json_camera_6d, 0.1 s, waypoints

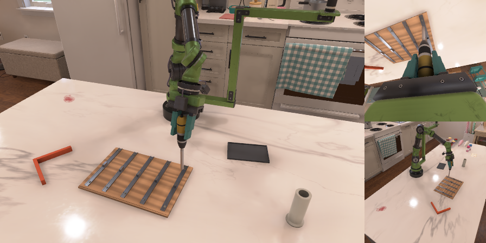R -4 34 795, -17 95 26, 88 26 -40, 35. Camera 632, -1 -84 -54
{"arm": {"position": [-0.004, 0.034, 0.795], "rotation": [0.449, -0.163, 0.878, 0.878, 0.264, -0.400], "gripper": 0.035}}

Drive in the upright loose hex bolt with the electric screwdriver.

{"arm": {"position": [-0.002, 0.034, 0.796], "rotation": [0.446, -0.166, 0.879, 0.879, 0.264, -0.396], "gripper": 0.000}}
